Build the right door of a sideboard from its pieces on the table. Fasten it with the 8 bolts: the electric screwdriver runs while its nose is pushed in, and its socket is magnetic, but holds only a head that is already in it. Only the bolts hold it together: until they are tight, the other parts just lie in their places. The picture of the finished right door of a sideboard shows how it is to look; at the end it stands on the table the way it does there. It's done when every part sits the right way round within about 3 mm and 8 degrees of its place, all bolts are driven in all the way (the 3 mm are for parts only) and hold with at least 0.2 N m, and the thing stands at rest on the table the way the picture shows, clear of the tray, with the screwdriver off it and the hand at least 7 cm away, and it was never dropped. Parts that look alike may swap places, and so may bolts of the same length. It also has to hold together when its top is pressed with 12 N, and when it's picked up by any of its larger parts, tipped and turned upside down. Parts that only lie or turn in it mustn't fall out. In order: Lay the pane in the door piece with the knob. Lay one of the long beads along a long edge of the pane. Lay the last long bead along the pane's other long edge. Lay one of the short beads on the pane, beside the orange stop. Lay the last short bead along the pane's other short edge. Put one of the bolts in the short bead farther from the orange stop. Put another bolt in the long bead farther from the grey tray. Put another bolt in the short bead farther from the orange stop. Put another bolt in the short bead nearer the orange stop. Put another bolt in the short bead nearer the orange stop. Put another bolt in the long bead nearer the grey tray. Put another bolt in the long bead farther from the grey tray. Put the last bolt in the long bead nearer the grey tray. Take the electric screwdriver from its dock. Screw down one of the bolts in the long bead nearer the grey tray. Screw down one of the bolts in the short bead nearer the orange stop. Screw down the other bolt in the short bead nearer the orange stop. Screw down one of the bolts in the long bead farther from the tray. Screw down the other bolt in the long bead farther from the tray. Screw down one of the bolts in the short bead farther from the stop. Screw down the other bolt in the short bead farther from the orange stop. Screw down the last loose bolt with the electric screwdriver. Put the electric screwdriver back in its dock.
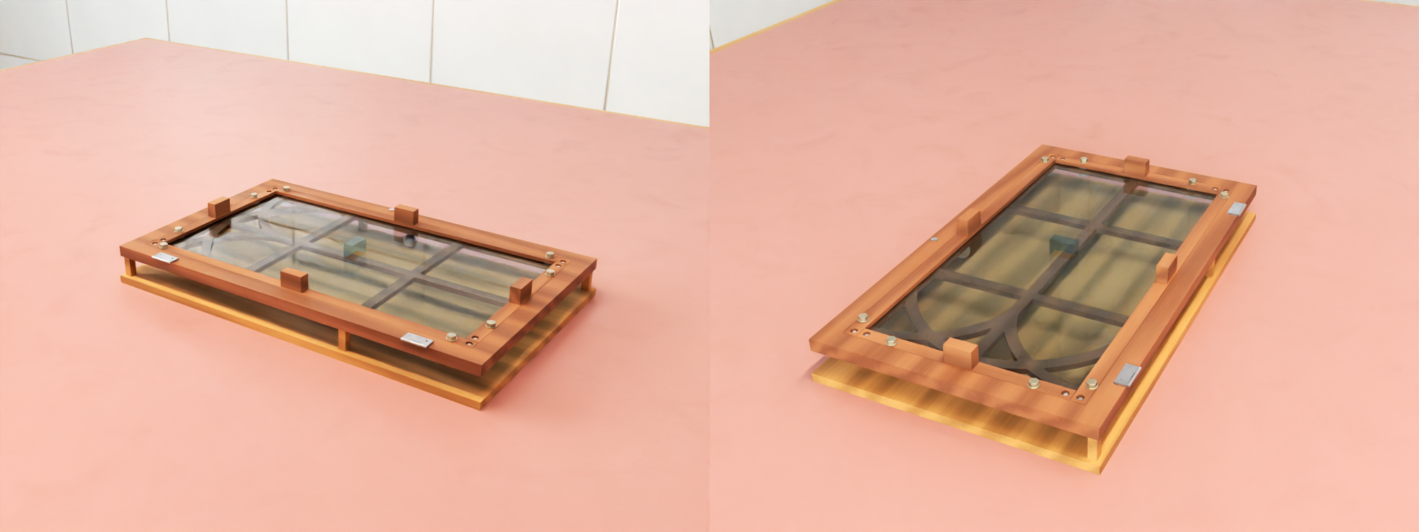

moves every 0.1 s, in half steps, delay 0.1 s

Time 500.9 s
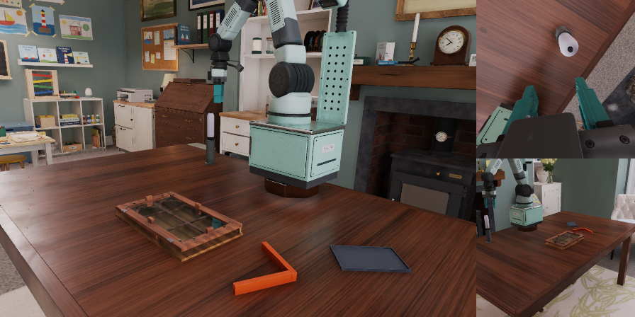C514 R481528601499600500511500599054e528416561

hold
hold
hold
hold
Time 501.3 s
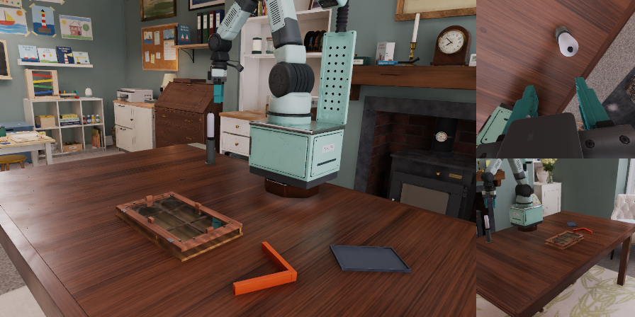C514 R481528601499600500511500599054e528416561

done
